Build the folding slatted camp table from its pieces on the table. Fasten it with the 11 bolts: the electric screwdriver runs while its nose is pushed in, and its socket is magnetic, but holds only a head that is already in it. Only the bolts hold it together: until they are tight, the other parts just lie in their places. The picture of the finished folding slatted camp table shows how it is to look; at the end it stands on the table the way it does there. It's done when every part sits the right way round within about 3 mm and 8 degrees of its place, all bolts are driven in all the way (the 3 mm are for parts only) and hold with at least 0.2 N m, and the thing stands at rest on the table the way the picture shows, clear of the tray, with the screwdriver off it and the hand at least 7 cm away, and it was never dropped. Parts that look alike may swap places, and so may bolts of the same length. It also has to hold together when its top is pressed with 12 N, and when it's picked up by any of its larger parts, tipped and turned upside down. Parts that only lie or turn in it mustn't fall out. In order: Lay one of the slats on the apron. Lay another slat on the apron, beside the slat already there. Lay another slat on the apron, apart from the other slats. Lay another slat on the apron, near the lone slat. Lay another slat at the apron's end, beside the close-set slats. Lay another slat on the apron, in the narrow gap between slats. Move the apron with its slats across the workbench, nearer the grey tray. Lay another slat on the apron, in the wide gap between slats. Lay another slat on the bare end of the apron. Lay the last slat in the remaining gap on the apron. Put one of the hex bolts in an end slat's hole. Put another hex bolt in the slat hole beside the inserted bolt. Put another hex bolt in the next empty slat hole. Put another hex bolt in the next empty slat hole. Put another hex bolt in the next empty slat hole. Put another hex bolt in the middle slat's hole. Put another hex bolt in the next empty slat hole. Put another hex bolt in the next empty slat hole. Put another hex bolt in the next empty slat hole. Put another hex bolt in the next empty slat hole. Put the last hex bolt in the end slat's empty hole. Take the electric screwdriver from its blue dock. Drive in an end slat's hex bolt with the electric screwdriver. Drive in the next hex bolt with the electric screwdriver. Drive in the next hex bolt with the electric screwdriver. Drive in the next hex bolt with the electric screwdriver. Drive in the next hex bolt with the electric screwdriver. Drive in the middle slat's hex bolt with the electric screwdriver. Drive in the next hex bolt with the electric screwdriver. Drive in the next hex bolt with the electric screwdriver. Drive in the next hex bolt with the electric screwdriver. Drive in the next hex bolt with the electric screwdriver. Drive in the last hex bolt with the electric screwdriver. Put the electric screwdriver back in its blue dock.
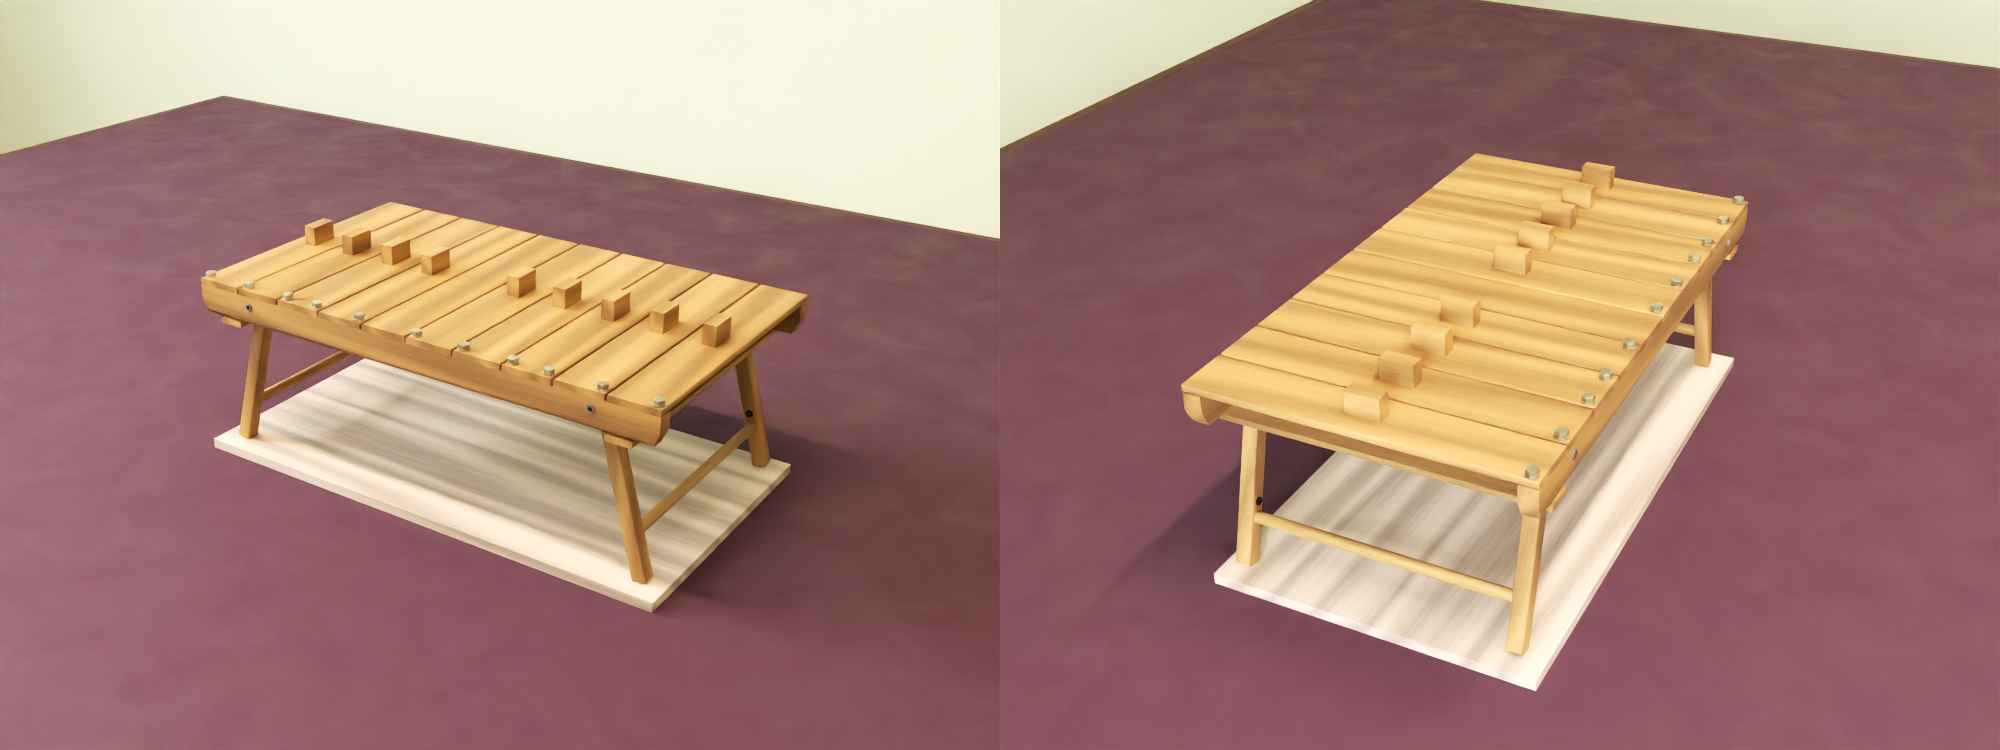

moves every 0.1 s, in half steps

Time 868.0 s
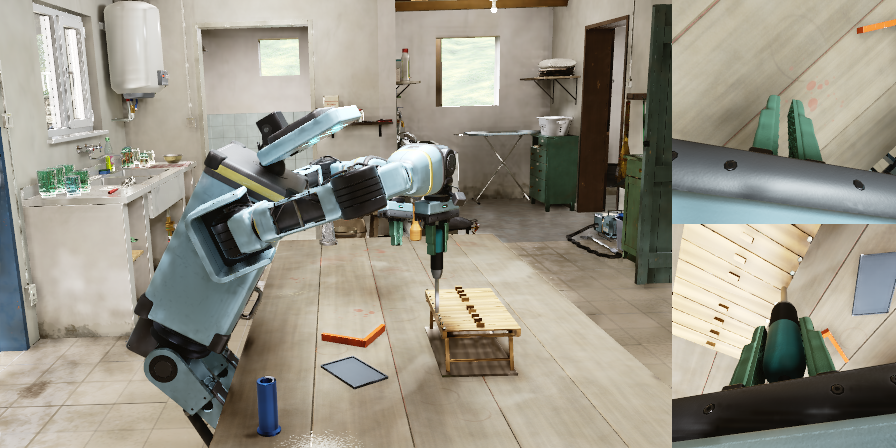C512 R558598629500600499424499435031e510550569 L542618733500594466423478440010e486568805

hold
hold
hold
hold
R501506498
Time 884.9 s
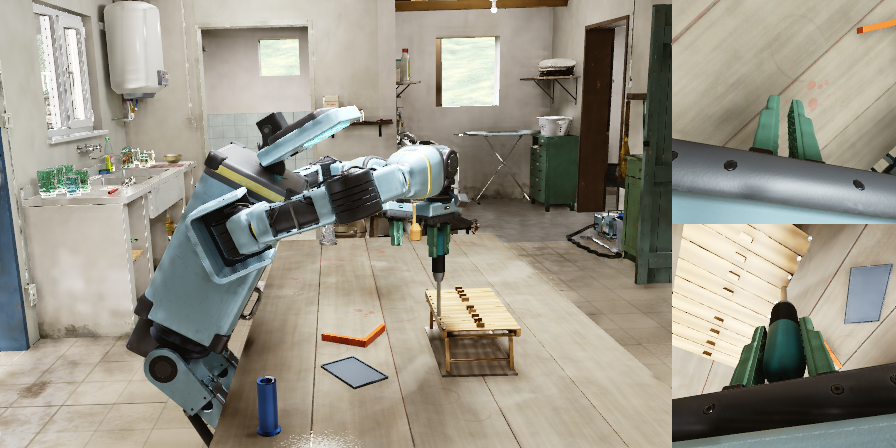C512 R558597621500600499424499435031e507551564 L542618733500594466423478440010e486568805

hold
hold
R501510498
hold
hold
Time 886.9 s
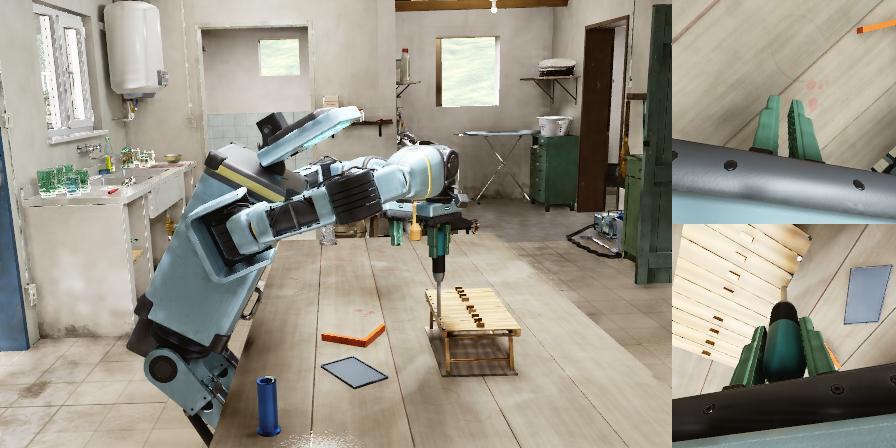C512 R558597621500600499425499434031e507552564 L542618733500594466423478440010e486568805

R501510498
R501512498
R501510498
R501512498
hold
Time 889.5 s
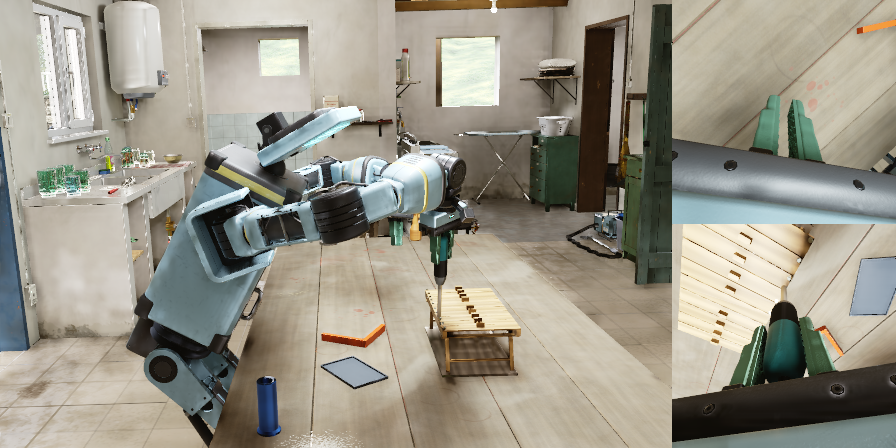C512 R558598612499597523424515436031e500559551 L542618733500594466423478440010e486568805

R500512467526500501500
R500512471524500501500
R499512479520500501500
R499508488511500501500
R500506496506500501500
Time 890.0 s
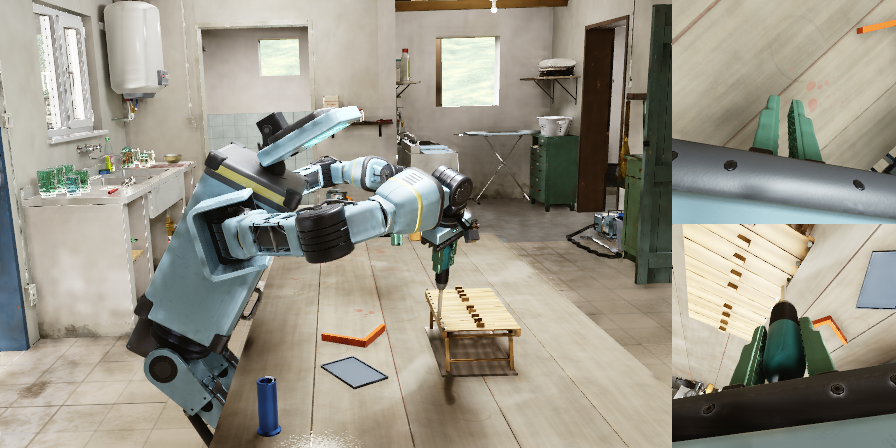C512 R558600605500591542424527441031e493565543 L542618733500594466423478440010e486568805

R500502500
R499498502
R501494503
R501490503
R499484506497500501500
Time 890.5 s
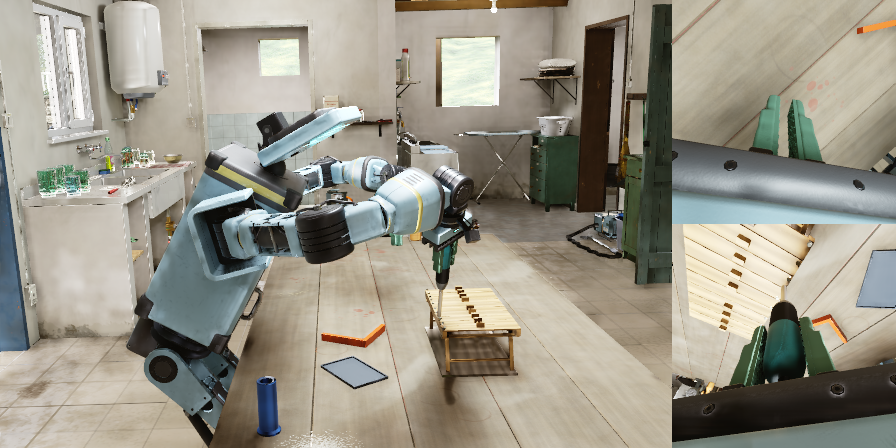C512 R558599605499591542424527441031e493565544 L542618733500594466423478440010e486568805

R498482513491500500500e508478511
R497482521480500499500 Le500502500
R498484528474500499500e525466532
R498492532469500500500
R499482535470500499500
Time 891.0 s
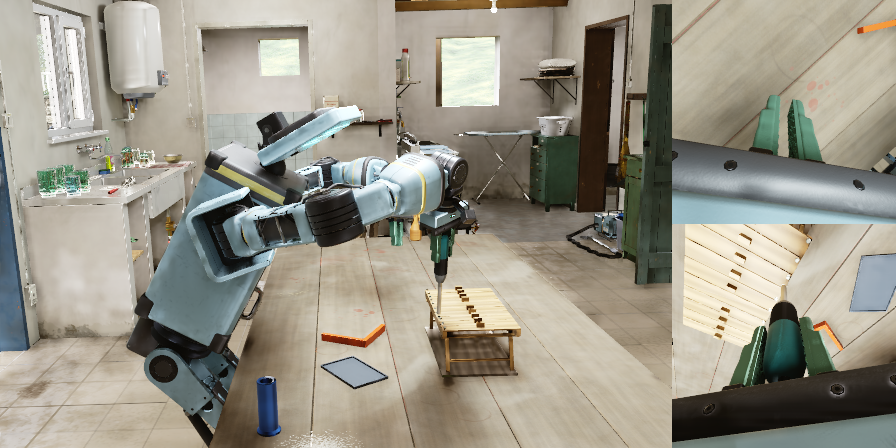C512 R558595611499597524424515437031e499557551 L543618733500594466423478440010e486569805

R497492534470500499500
R499494530471500500500
R499496526478500500500
R500496518485500499500
R500496509492500498500
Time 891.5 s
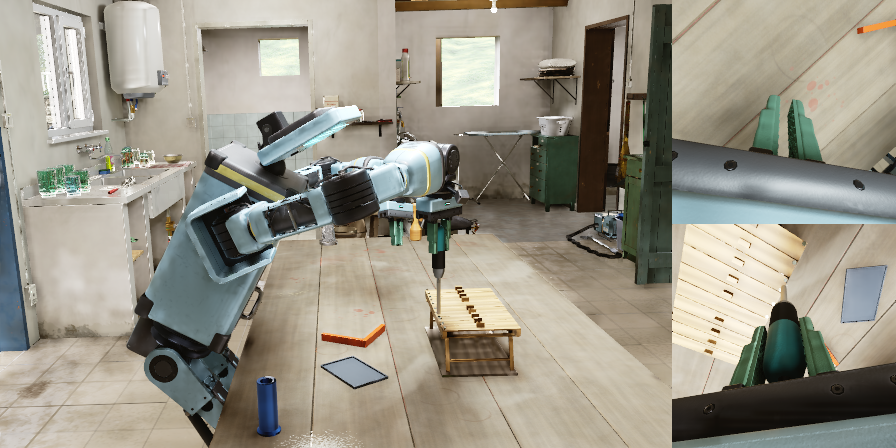C512 R557594618500600500424500435031e506551562 L543618733500594466423478440010e486569805

hold
hold
hold
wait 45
R501498498
R502500492
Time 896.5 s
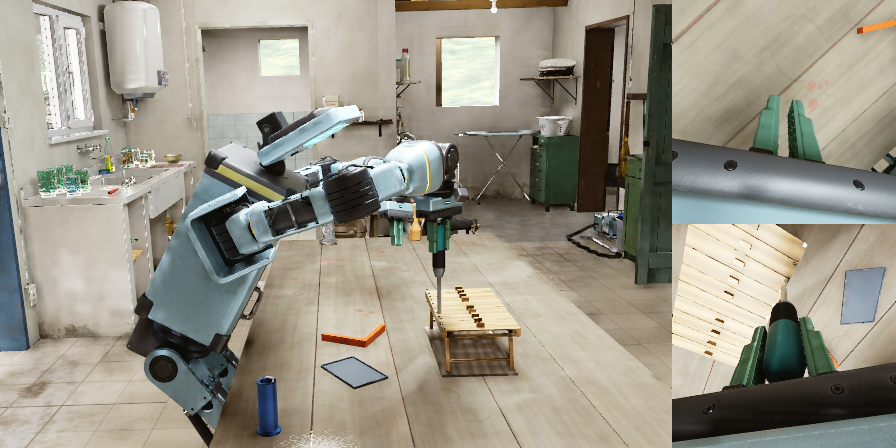C512 R558594618500600499424499435031e506550562 L542618733500594466423478440010e486569805

R503502488499500502500
R503504490
R501504494
R499504497
R498502499
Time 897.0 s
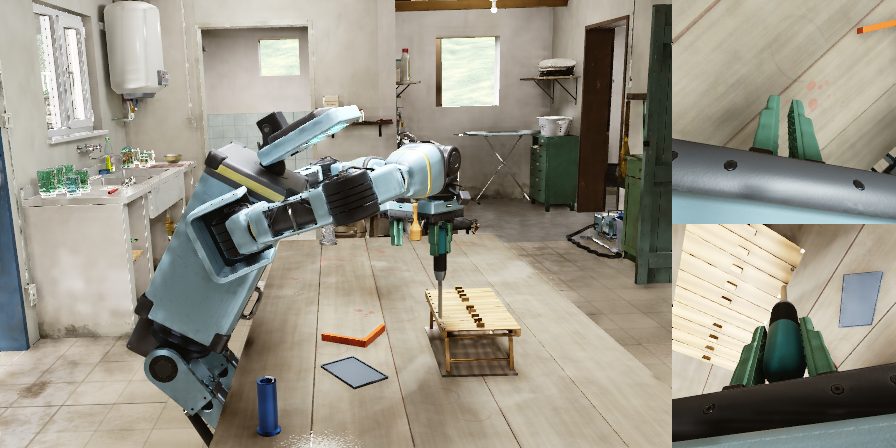C512 R558595616499600499424499435031e506551562 L542618733500594466423478440010e486569805

R500502500
hold
R500504500
hold
R501506498
hold
R502506496
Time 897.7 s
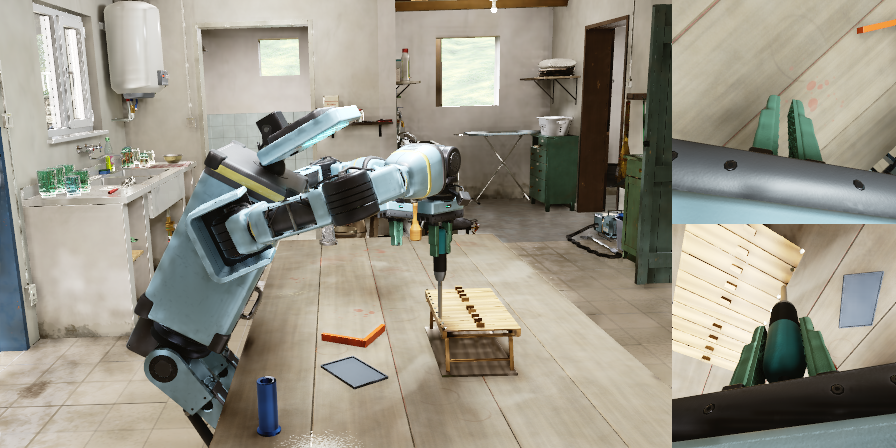C512 R558595616499600499424499435031e506552561 L542618733500594466423478440010e486569805

R499508497
R499510497
R501510498
R501510498
R500512500
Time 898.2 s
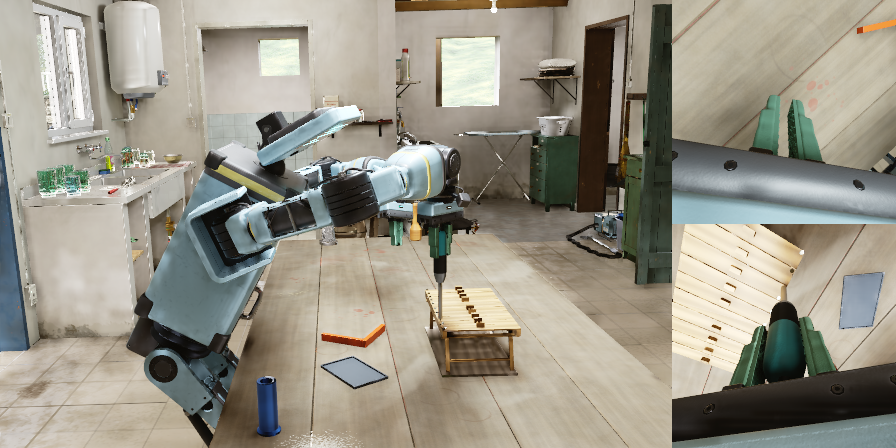C512 R558596616499600499424499435031e506552561 L542618733500594466423478440010e486569805

hold
hold
R500508500
hold
R501510498
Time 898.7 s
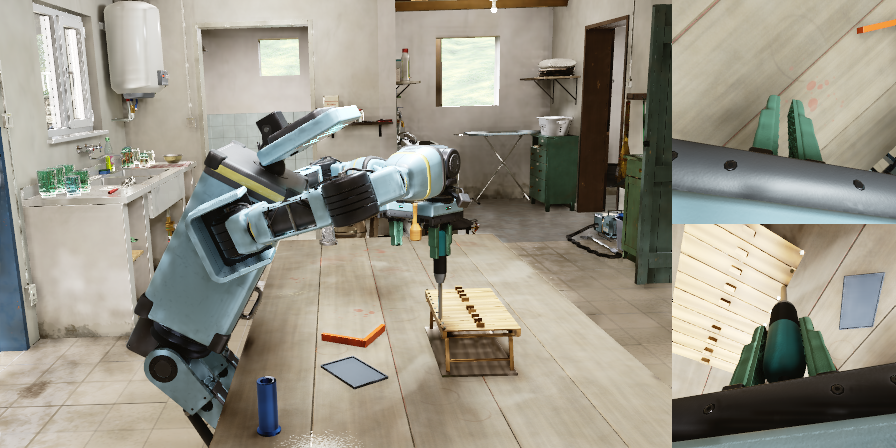C512 R558596616500600499424499435031e506552561 L542618733500594466423478440010e486569805

hold
hold
hold
hold
hold
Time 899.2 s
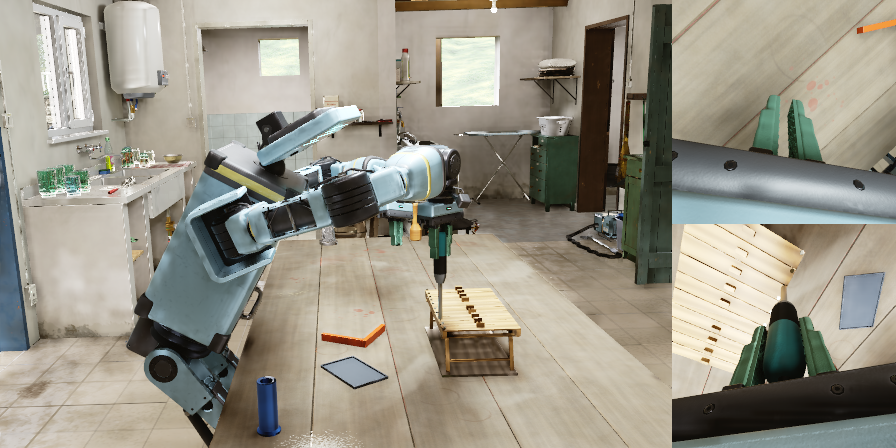C512 R558597616499600499424499435031e506552561 L542618733500594466423478440010e486569805

hold
hold
hold
hold
hold
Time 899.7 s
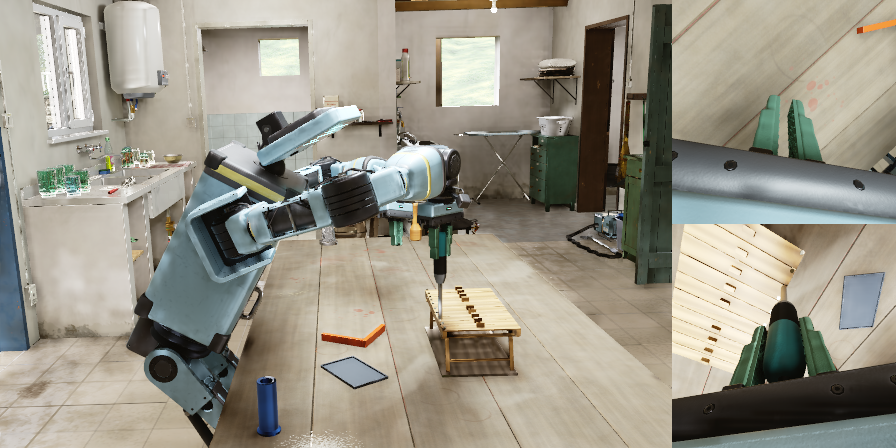C512 R558597616499600499424499435031e506552561 L542618733500594466423478440010e486569805

R500508500
R500510500
hold
R500510500
hold
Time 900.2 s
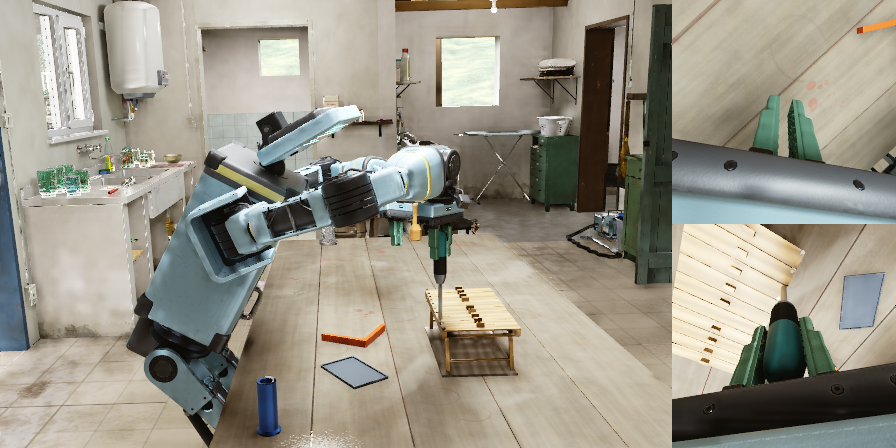C512 R558597616500600499424499435031e506552561 L542618733500594466423478440010e486569805

R498510499
hold
R500510500
hold
hold
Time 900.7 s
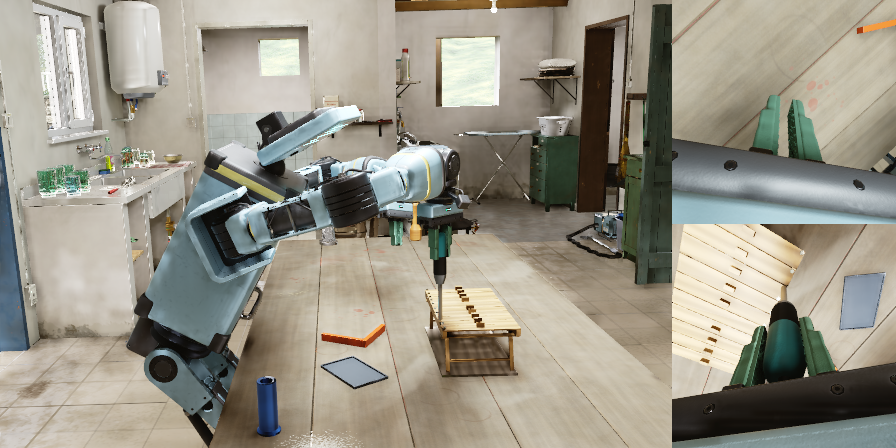C512 R558597616500600499424499435031e506552561 L542618733500594466423478440010e486569805

R499510502
hold
hold
R500510500
hold
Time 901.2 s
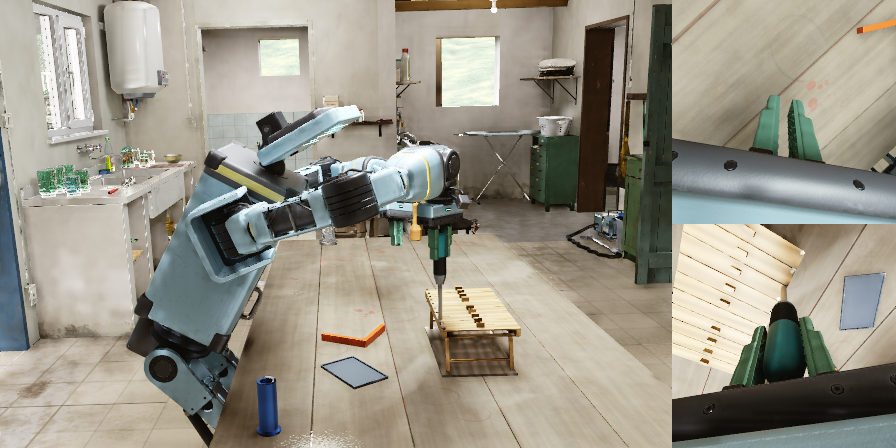C512 R558597616500600498424499435031e506552561 L542618733500594466423478440010e486569805

hold
R502510501
hold
hold
hold
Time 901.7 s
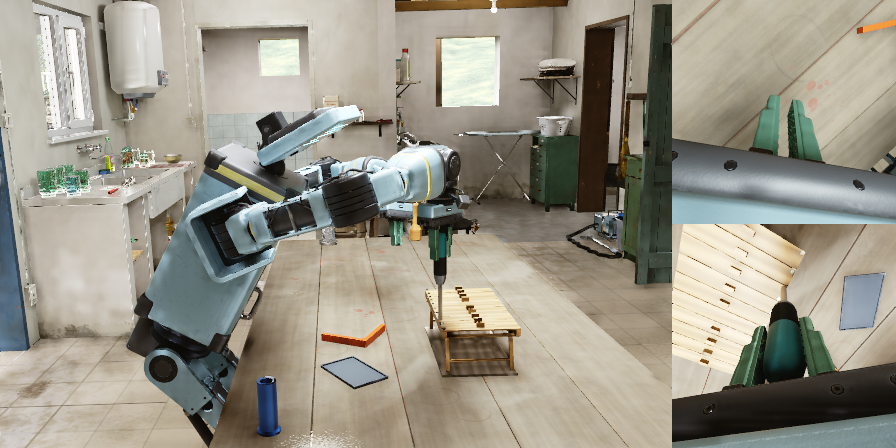C512 R558598616499600498424498435031e506553561 L542618733500594466423478440010e486569805

R500510500
hold
R500510500
hold
R500510500
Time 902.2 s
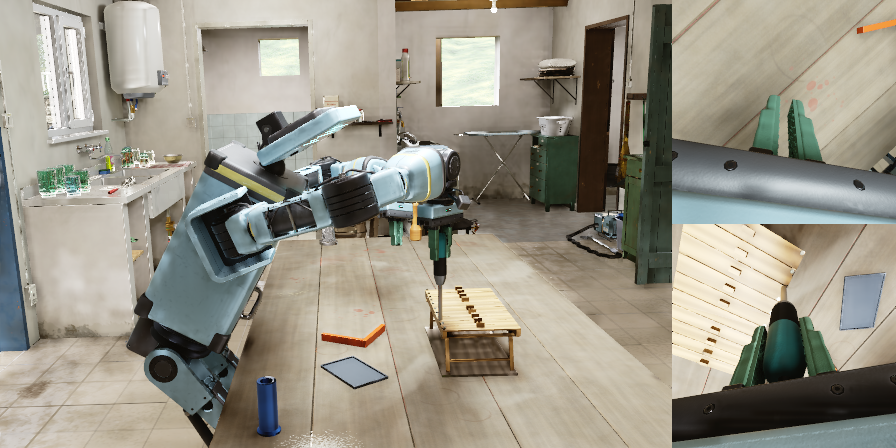C512 R558598616500600498424499435031e506553561 L542618733500594466423478440010e486569805

hold
R500508500
R500504500
hold
R500510500
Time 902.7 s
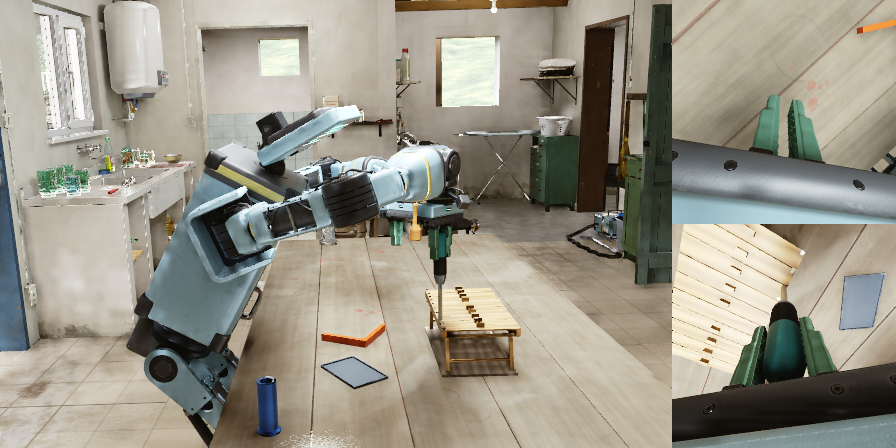C512 R558597616500600499424499435031e506553561 L542618733500594466423478440010e486569805

R500512500
R500512500
R502512501
R502514501
hold
hold
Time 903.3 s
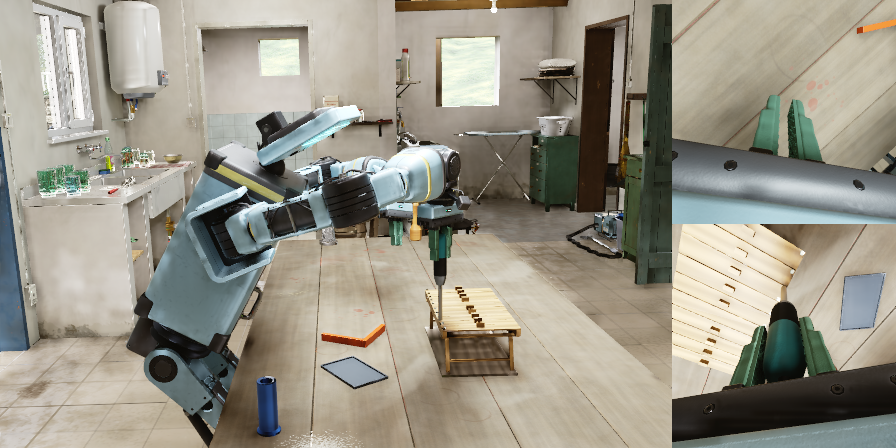C512 R558598616499600498424499435031e506553561 L542618733500594466423478440010e486569805

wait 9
R500512500
R500504500
R499496497502500501500
R500498491506500501500
R499502484513500500500
R499506475520500501500
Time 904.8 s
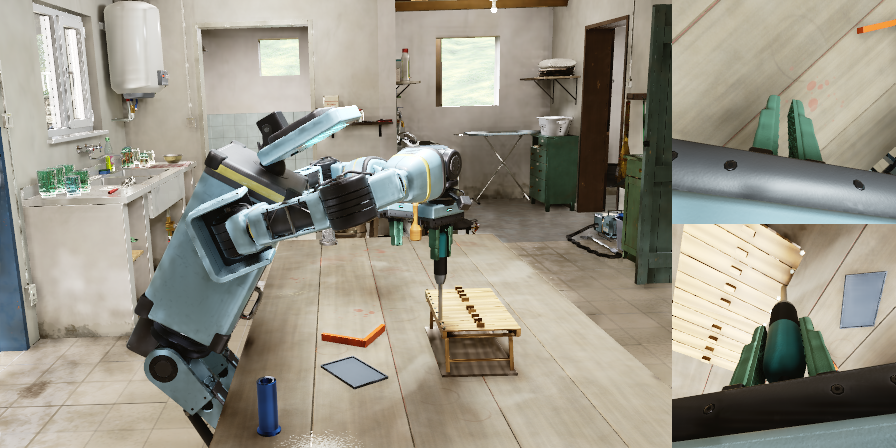C512 R558597614500600504424502435031e504554558 L542618733500594466423478440010e486569805

R500508469524500501500e472520457
R501508465526500501500
R501508465526500501500
R500512467526500501500
R500512467526500501500
